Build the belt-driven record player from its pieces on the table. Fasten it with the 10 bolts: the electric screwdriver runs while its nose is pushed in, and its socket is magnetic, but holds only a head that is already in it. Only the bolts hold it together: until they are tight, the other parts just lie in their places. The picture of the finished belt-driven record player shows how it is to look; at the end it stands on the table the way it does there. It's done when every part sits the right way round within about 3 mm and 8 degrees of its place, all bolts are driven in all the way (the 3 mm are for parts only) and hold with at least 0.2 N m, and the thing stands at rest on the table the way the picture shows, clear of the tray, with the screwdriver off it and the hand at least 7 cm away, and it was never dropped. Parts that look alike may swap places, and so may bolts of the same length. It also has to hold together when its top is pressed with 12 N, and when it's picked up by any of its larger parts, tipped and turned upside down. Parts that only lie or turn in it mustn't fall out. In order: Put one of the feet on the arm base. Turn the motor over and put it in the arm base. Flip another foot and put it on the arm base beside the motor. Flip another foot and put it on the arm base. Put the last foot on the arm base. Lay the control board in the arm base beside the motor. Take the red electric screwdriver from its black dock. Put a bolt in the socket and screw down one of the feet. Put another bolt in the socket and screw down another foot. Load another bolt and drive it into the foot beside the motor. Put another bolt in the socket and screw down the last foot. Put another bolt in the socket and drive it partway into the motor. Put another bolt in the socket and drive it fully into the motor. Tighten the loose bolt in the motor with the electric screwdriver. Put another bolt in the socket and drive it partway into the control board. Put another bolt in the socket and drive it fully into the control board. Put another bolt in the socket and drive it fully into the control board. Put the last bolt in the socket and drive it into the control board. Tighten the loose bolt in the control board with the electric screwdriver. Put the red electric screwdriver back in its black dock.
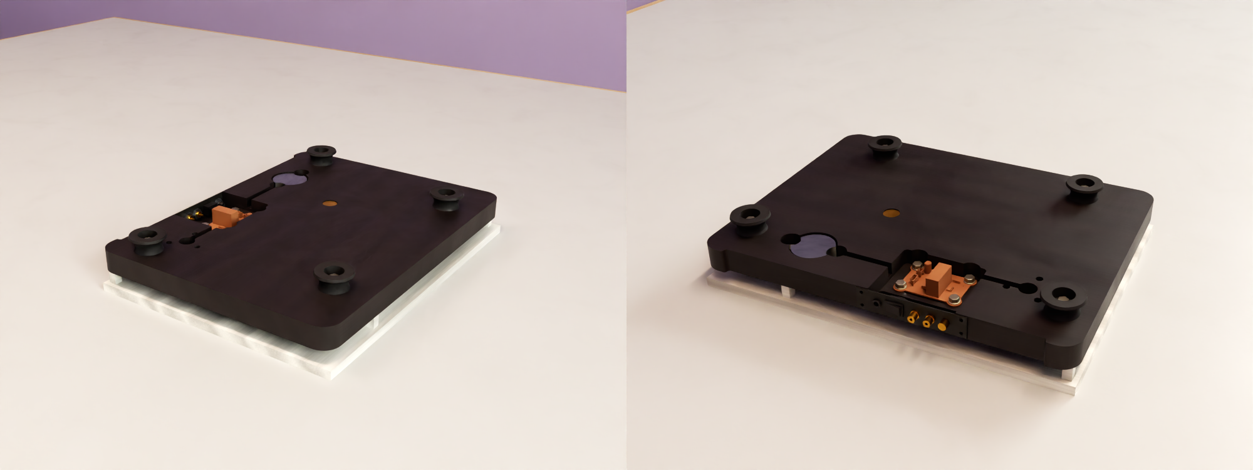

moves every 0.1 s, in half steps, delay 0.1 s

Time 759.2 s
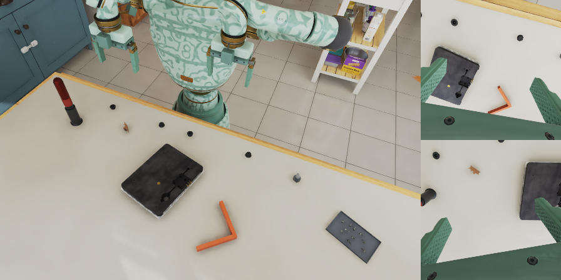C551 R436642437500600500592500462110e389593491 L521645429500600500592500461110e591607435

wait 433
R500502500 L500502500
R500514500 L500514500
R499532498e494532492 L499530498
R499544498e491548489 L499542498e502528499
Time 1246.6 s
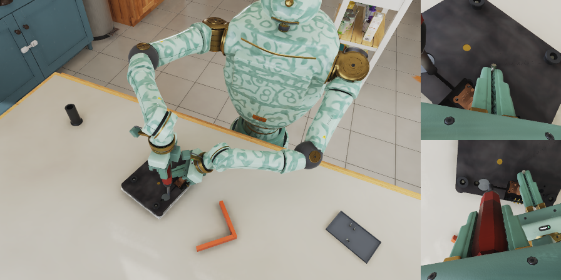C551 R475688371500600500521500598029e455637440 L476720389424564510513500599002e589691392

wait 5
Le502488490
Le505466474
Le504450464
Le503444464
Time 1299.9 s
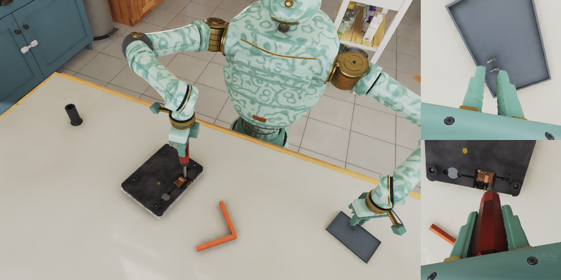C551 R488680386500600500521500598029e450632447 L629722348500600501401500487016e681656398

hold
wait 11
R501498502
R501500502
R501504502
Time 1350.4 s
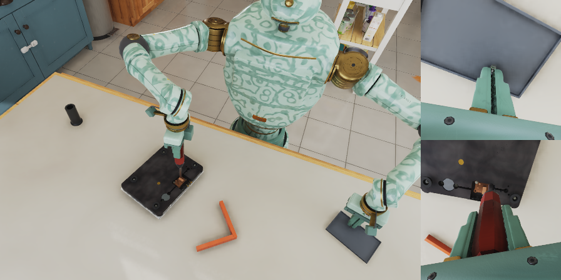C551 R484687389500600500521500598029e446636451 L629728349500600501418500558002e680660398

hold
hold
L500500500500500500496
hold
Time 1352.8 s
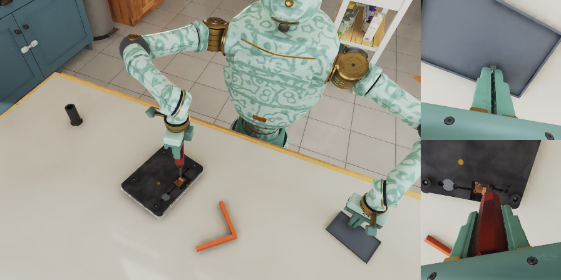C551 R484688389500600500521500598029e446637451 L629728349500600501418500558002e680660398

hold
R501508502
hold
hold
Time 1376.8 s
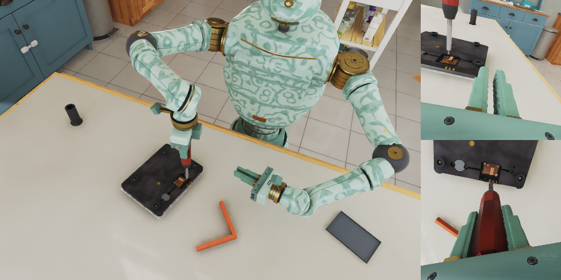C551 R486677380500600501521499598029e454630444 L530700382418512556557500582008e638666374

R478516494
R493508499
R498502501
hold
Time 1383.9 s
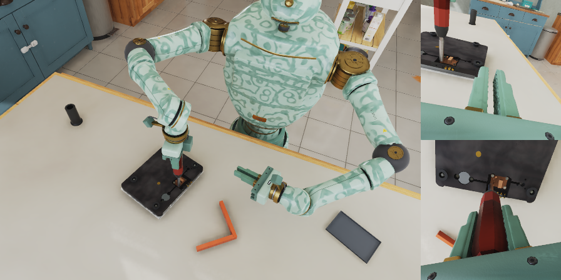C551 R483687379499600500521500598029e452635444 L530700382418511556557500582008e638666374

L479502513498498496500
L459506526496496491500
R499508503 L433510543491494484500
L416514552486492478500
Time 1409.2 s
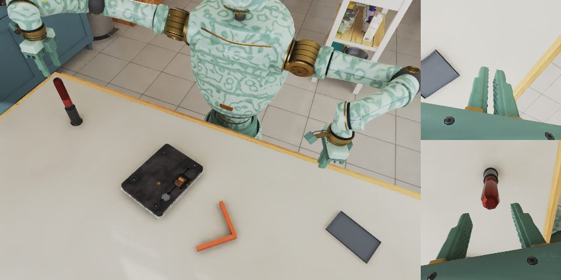C551 R371663455500600501522499598051e400631518 L596686380500600500508500600008e654637423

done
